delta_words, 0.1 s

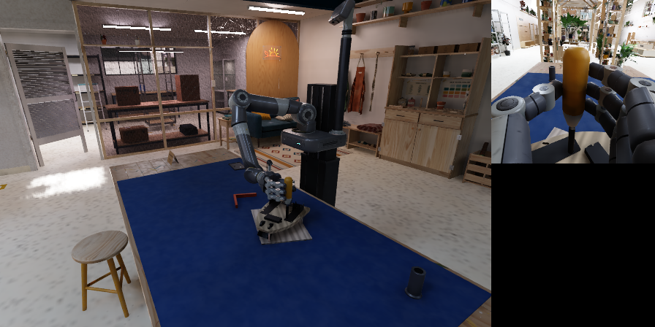R 170 490 1049, 50 -6 -87, -87 0 -50, 28, tips 0 -25 174, 30 27 178, 0 27 178, -30 27 178. Base. Camera 690, -1 33 94, 100 2 0

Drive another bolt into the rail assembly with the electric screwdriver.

R left 1 away 1 ccw 1 close 15t500521491i500484495m500485495r500486496 B500500500
